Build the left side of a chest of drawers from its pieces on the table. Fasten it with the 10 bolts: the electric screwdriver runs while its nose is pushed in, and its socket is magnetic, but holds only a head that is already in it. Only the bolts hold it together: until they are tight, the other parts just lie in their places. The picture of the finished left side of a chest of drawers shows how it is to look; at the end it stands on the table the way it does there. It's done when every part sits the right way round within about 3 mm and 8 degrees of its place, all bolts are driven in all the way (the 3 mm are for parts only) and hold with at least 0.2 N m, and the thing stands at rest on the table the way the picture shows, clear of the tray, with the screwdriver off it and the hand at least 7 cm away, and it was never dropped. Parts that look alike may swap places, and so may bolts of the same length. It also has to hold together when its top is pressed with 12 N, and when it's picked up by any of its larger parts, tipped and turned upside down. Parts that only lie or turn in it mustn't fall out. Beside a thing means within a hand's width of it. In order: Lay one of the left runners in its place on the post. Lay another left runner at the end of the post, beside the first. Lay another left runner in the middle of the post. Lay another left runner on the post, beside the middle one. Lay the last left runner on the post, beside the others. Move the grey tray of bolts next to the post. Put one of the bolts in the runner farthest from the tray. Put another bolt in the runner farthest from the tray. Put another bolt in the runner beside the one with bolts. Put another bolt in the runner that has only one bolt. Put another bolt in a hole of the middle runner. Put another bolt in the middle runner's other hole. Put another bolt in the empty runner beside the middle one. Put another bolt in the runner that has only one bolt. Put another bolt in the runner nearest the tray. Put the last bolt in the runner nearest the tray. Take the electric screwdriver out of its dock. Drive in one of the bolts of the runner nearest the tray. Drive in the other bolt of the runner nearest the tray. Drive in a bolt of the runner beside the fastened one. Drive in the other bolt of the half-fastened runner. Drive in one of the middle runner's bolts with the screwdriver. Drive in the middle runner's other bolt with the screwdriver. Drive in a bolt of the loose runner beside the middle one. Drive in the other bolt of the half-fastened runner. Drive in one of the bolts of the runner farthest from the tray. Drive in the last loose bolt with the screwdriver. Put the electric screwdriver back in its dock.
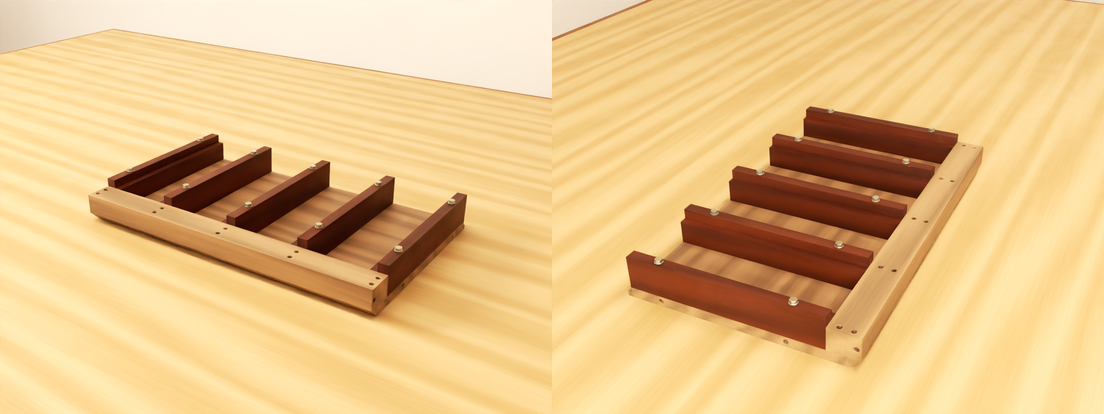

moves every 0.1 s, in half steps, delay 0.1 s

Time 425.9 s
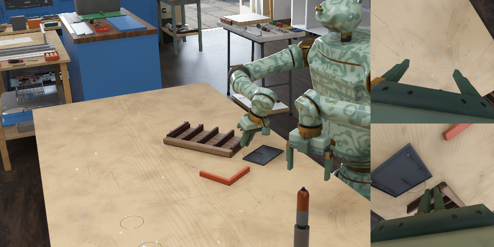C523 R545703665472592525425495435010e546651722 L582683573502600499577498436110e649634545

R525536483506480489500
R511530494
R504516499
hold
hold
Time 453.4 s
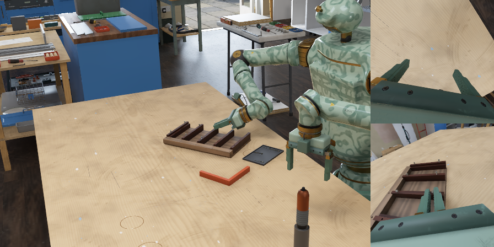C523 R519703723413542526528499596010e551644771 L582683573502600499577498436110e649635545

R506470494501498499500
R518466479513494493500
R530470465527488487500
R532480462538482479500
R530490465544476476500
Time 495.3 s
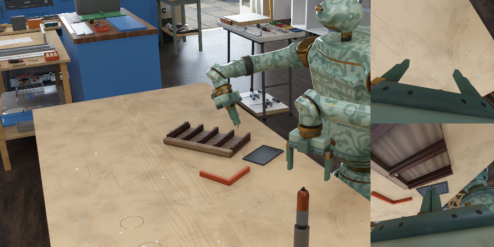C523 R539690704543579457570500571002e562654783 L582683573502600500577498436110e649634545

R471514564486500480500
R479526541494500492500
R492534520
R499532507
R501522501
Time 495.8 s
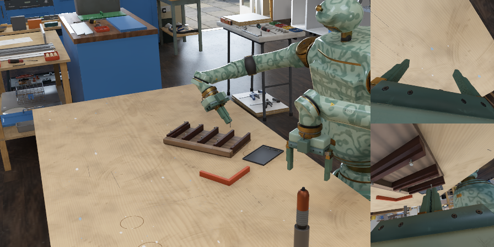C523 R534697714550572452570499571002e564656785 L582683573502600499577498436110e649634545

hold
hold
hold
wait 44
R500500500
R500502497
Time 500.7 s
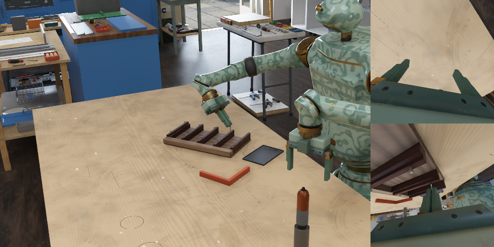C523 R534698714550572452570499571002e564657784 L582683573502600499577498436110e649634545

R500504497
R501504499
R501504501
R501504501
R500504500
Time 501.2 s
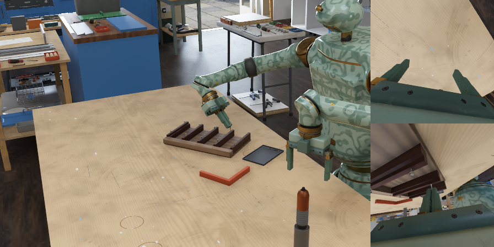C523 R534699714550572452570499571002e564657784 L582683573502600499577498436110e649634545

hold
R500504500
R500504500
R501504499
R501504499
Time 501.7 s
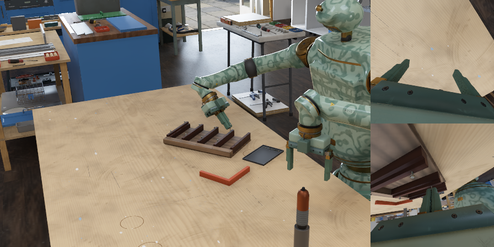C523 R534700714550572452570499571002e564658784 L582683573502600499577498436110e649634545

R500504500
R500504500
R500506500
R500506500
hold
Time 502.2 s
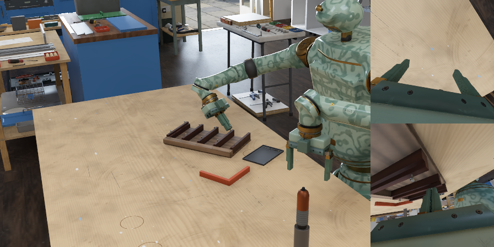C523 R534702714550572452570499571002e564658783 L582683573502600499577498436110e649634545

hold
hold
hold
hold
hold
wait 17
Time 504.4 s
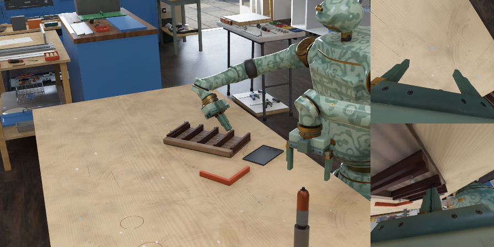C523 R534702714550572452570499571002e564658783 L582683573502600499577498436110e649634545

hold
hold
hold
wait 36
R500500500500500500514
R500500500500500500508
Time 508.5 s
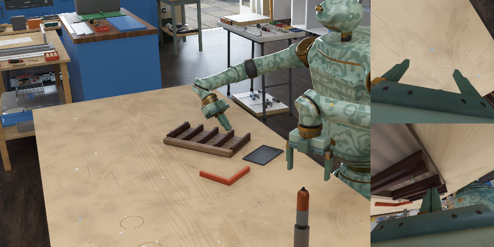C523 R534702714550572452570498571006e564658783 L582683573502600499577498436110e649634545

hold
hold
R503498500
R503488500
R503476500
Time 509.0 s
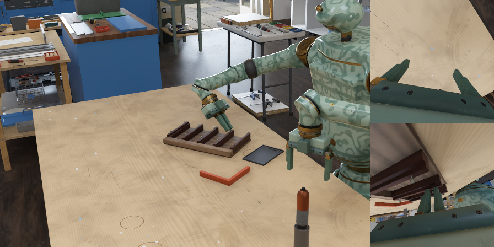C523 R534701714550572452570498571010e564658784 L582683573502600499577498436110e649634545

R514468489504500507500
R532470476511500514500
R542478469520498525500
R544488467530498535500
R541496467534498542500
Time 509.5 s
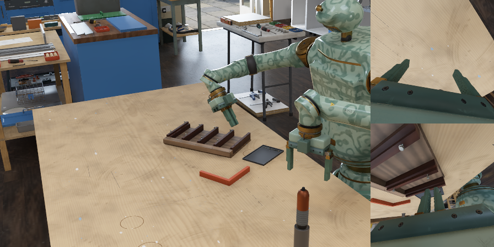C523 R542696708536586464570500572010e564654786 L582683573502600499577498436110e649634545

R539500469537498545500
R541504470538496544500
R539506472537496542500
R538506470537498542500
R539504469540498542500
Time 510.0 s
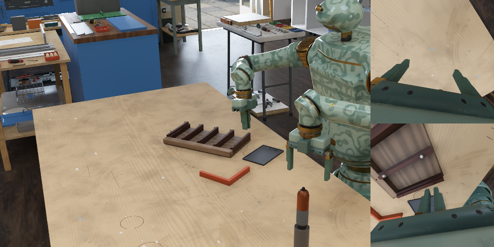C523 R553697699498600498567503574010e554652773 L582683573502600499577498436110e649634545

R539504469540498542500
R539504472540498542500
R538506473541498541500
R537510472541498541500
R535520473535500535500
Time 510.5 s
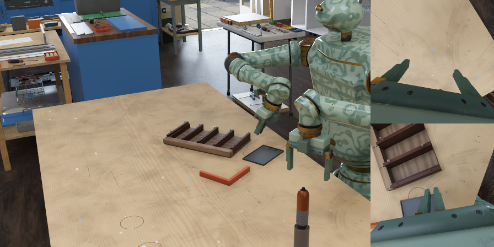C523 R563700691460586533564501577010e542636730 L582683573502600499577498436110e649634545

R538534473528500528500e532486346
R531538480517500517500
R517534491
R504522499
hold
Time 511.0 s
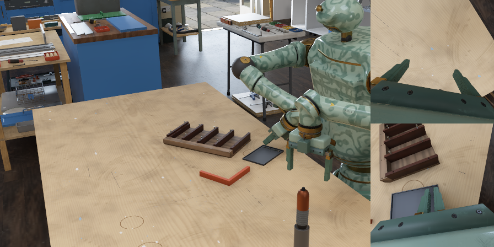C523 R569709687449574544564499577010e548637707 L582683573502600499577498436110e649634545

hold
R503498500
hold
hold
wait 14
R500502500
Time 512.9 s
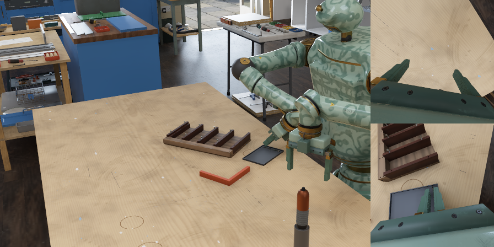C523 R569708687449574544564499577010e548637708 L582683573502600499577498436110e649634545

R500508500500502500500
R500512500500504500500
R501514499500504500500
R501510499
R500506497
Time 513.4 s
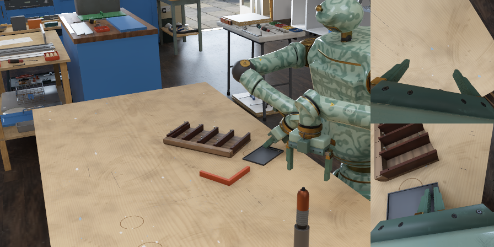C523 R569711686450574545566499575010e548639707 L582683573502600499577498436110e649634545

hold
R499500499
R499502499
R500504500
R500504500
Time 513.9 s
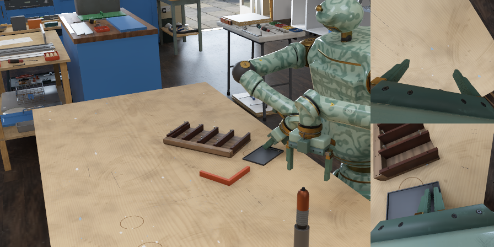C523 R568712686450574545566499575010e548640707 L582683573502600499577498436110e649634545

hold
R500502500500500500490
hold
hold
hold
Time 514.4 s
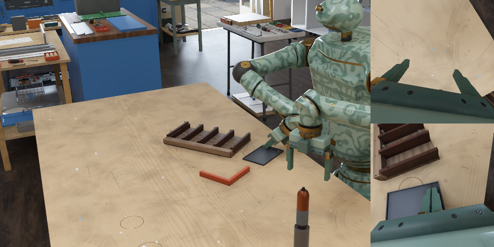C523 R568712686450574545566498575002e548640707 L582683573502600499577498436110e649634545

hold
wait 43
R500500500
R500488500
R500470500496500499500e494478509
R496452499482504499500
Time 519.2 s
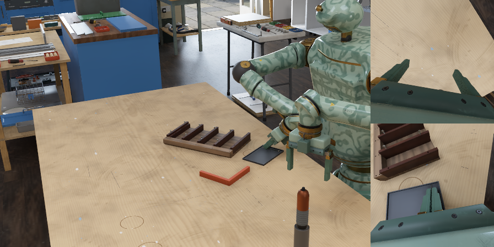C523 R568710685450574545566499575002e547638708 L582683573502600499577498436110e649634545

R489444494466508497500
R483450494456512493500e473492598
R479462493448514490500
R476472493443516486500
R472476492443516483500
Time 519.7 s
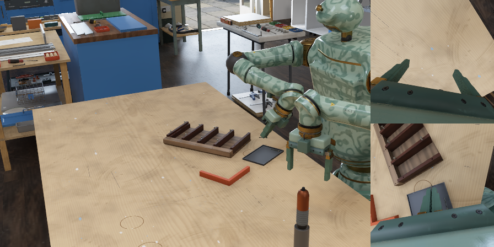C523 R564698684458589519573521565002e542638734 L582683573502600500577498436110e649634545

R467480493445518482500
R465484493446518480500e534574627
R465488493448518476500
R463490494448518473500
R462492493450518470500
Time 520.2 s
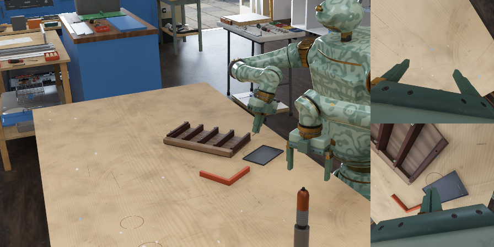C523 R555693681479594474589530535002e551654766 L582683573502600500577498436110e649634545

R463492494452516469500
R462494493453516465500
R460494494453516462500
R453498496457514461500
R449504500463510463500
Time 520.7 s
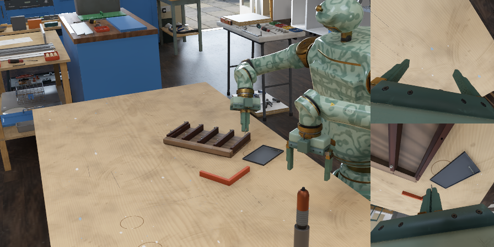C523 R545691680499581442598511514002e563659782 L582683573502600500577498436110e649634545

R456518502477506477500
R470532502490504493500
R489534500
R497528500
R499516501
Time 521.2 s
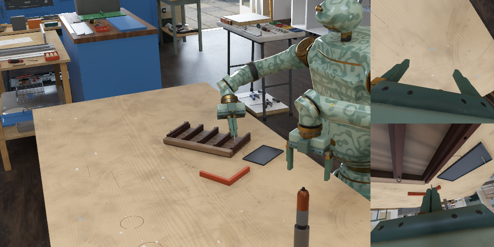C523 R537697680507572431600499509002e566663783 L582683573502600499577498436110e649634545

R501506501
hold
hold
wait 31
R500502500
R499504501
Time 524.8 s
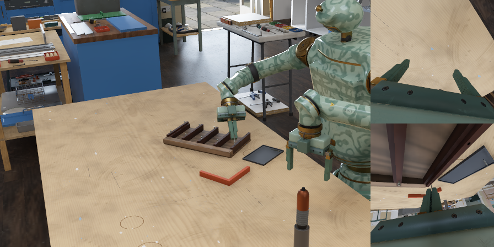C523 R537698680507572431600499509002e566663783 L582683573502600499577498436110e649634545

R500504500
R501502501
R501504501
hold
R500504500
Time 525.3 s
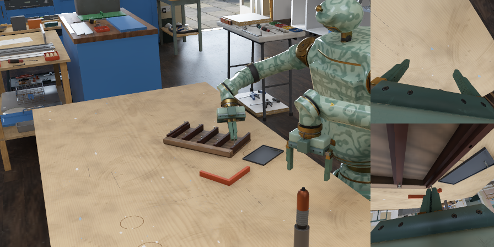C523 R537699680507572431600499509002e566664783 L582683573502600499577498436110e649634545

R501504501
hold
R501502501
R501504501
R503506500
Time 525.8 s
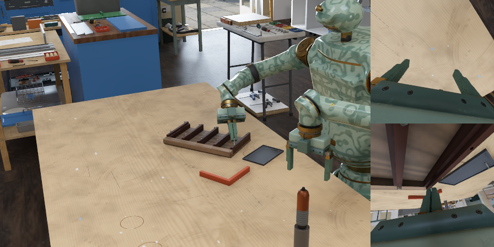C523 R537701680507572431600499509002e566664783 L582683573502600499577498436110e649634545

R501506501
R501508501
hold
R501502501501500499500
hold
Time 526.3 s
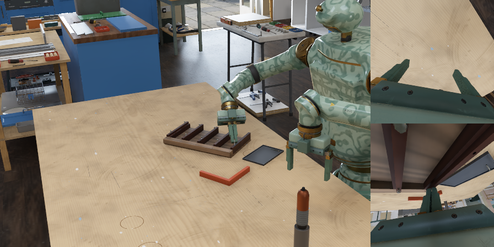C523 R537702680507572431600499509002e567665782 L582683573502600499577498436110e649634545

hold
hold
hold
hold
hold
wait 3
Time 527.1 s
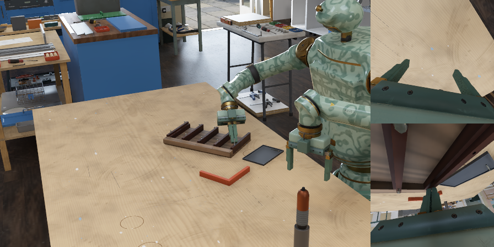C523 R537702680507572431600499509002e567665782 L582683573502600499577498436110e649634545

hold
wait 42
R500498500500500500515
R500498500500500500508
hold
hold
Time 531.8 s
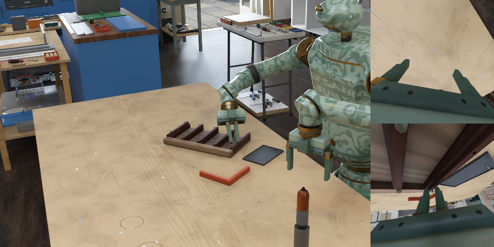C523 R537702680507572431600499509010e566665782 L582683573502600499577498436110e649634545

hold
R501486501
R504472501
R520466497509498508500
R541468493520494520500
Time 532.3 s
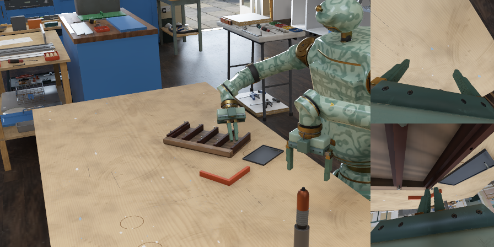C523 R537699681507573432600499509010e565663783 L582683573502600499577498436110e649634545

R551480494531492528500
R548492497541490532500
R545498500547486535500
R544500501550484535500
R544504501551484531500
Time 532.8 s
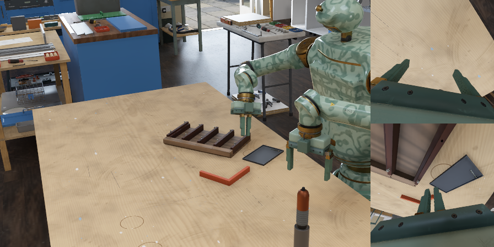C523 R550696679489591460595522522010e555658771 L582683573502600499577498436110e649634545

R545504500551484528500
R547504501554484525500
R547504501557484522500
R547504501559484520500
R545506503559484517500
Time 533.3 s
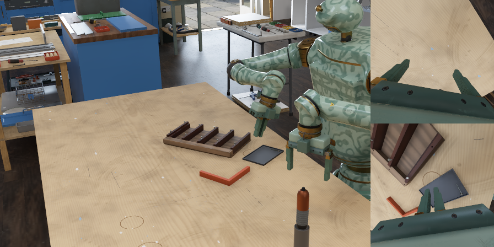C523 R562697679469595502584527548010e543644738 L582683573502600499577498436110e649634545

R547508504559484514500
R545512503559486511500e529444349
R545522503557490508500
R545534500548492505500
R533538498530494501500
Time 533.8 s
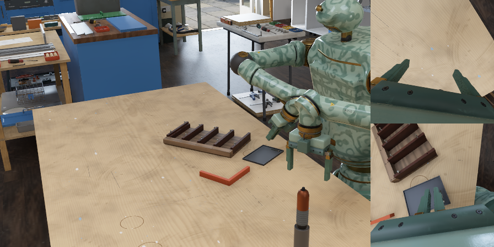C523 R574702680455578544574505567010e550632701 L582683573502600499577498436110e649634545

R517534500
R506522503501500499500
hold
hold
hold
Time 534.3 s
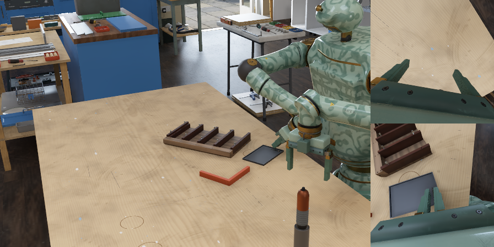C523 R577708680454574550573499568010e553636697 L582683573502600499577498436110e649634545

hold
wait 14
R500502500
R503506500500498500500e499514501
R503512500500494500500
R503514500500494500500
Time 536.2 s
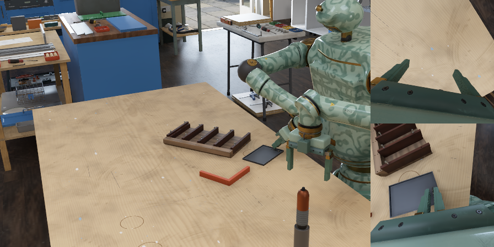C523 R577709680454574549572499569010e552638697 L582683573502600499577498436110e649635545

R501512501500494500500
R500506500
R499502499
R497500497
R496500496
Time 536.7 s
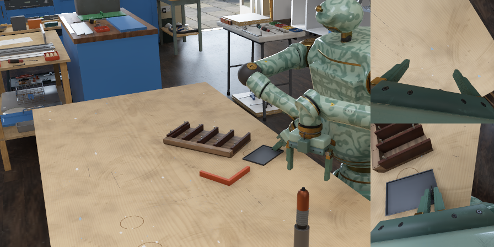C523 R577711680453574548570498572010e553640697 L582683573502600499577498436110e649635545

R496502496
R497504497
R500504500
R500504500
hold
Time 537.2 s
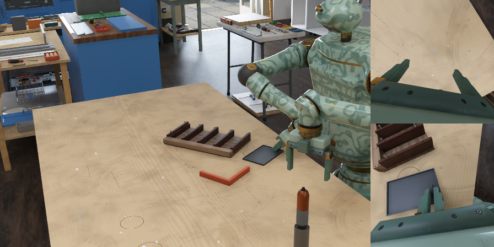C523 R576712679453574548570499572010e553640697 L582683573502600499577498436110e649634545

hold
R500502500500500500491
hold
hold
hold
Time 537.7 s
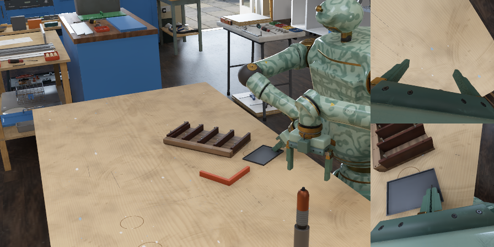C523 R576712679452574548570499571002e553640697 L582683573502600499577498436110e649635545

hold
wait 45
R501502501
R501492501
R501478501
R496458504496500493500
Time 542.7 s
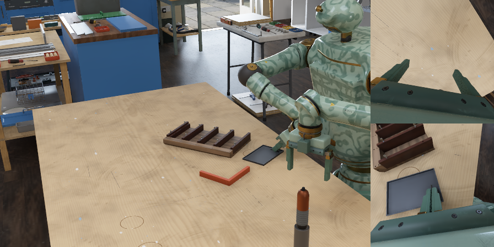C523 R576711679452574548570499572002e553638697 L582683573502600499577498436110e649635545

R494442509489500483500e469468557
R489444514479500470500
R485456518473498459500
R480468523469498455500
R477476526467498456500e488568660
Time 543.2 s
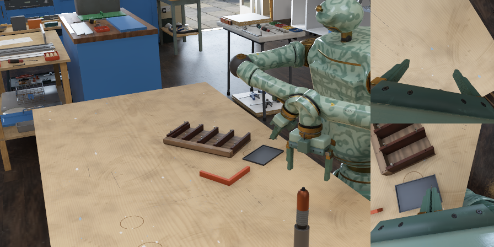C523 R574698682473590533568494573002e543639725 L582683573502600500577498436110e649634545

R473482527467496456500
R470486530466496455500
R469490531464496456500
R469492531463498458500
R469492531463498458500e553554597
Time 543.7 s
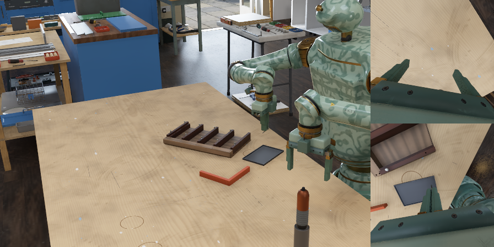C523 R566693689512599502562491578002e551657762 L582683573502600500577498436110e649634545

R470492530462496456500
R470494530462496456500
R469492531462498459500
R465498535466500463500
R458504540472500469500
